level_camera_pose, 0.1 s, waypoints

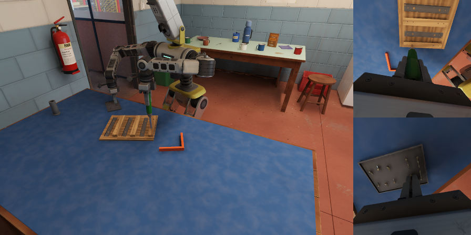R -464 719 1318, 0 100 -1, -39 1 92, 4. L -155 519 948, 0 100 0, 20 0 98, 28. Base. Camera 734, 0 55 84, 100 1 0
R384680580500600499461501592004 L461630487500600500520500598028 B500500500

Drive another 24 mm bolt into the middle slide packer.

R384680580500600499461501592000 L461630487501600499520501598000
